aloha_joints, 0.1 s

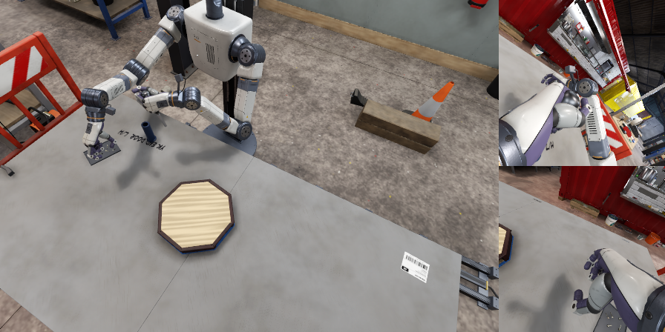R joints 66 2 -35 56 34 -72 29, 752 -1 170, -3 30 -95, 99 12 1, 29, tips 16 17 107, 16 78 107, 6 44 74, -10 41 66, -21 39 59. L joints 27 13 -18 125 45 -54 83, 527 -11 340, 8 -100 -1, -100 -8 0, 0, tips 35 -63 104, 19 -35 73, 5 -34 73, -9 -29 69, -21 -29 68. Torso joints 629. Base. Camera 913 799 1048, -46 -29 -84, -60 80 5
[0.469, 0.224, -0.312, 2.177, 0.788, -0.944, 1.444, 0.00, 0.035, -0.063, 0.104, 0.019, -0.035, 0.073, 0.005, -0.034, 0.073, -0.009, -0.029, 0.069, -0.021, -0.029, 0.068, 1.144, 0.035, -0.616, 0.984, 0.599, -1.249, 0.503, 0.30, 0.016, 0.017, 0.107, 0.016, 0.078, 0.107, 0.006, 0.044, 0.074, -0.010, 0.041, 0.066, -0.021, 0.039, 0.059, 0.629, 0.000, 0.000, 0.000]

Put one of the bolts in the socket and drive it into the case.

[0.475, 0.224, -0.315, 2.177, 0.786, -0.952, 1.446, 0.00, 0.032, -0.075, 0.096, 0.020, -0.043, 0.053, 0.005, -0.043, 0.050, -0.010, -0.039, 0.046, -0.022, -0.041, 0.044, 1.143, 0.036, -0.617, 0.988, 0.596, -1.251, 0.506, 0.30, 0.016, 0.016, 0.106, 0.016, 0.077, 0.107, 0.006, 0.044, 0.074, -0.010, 0.041, 0.066, -0.021, 0.039, 0.059, 0.629, -0.006, 0.043, 0.102]
